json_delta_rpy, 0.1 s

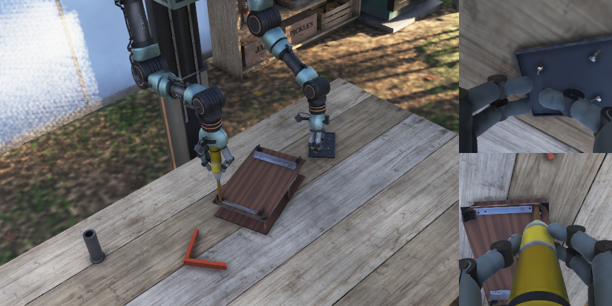R 467 -266 979, 1 0 -100, -93 -36 -1, 24, tips 0 -20 145, 12 20 146, -12 21 146. L 461 190 789, 16 -9 -98, -45 88 -15, 6, tips 0 12 129, 12 -11 131, -12 -11 130. Base. Camera 1488 -938 2012, -63 45 -63, 63 77 -8

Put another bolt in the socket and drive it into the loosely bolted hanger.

{"right": {"position": {"x": 0.0, "y": -0.3, "z": 2.1}, "grip": 0.07}}
